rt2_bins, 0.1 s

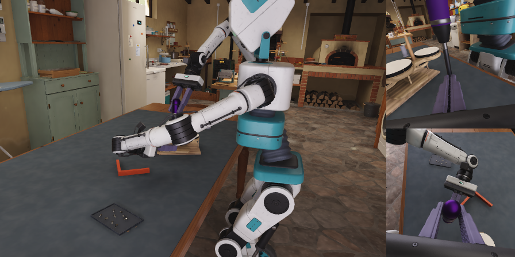R 391 148 1034, 19 57 -80, 95 -32 0, 35. L 395 153 865, -52 -81 -26, -84 54 0, 2. Base. Camera -5 1240 1311, 27 -92 -29, -96 -29 4

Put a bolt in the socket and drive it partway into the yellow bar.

0 128 127 134 128 128 128 205 128 129 128 128 128 128 230 128 128 128
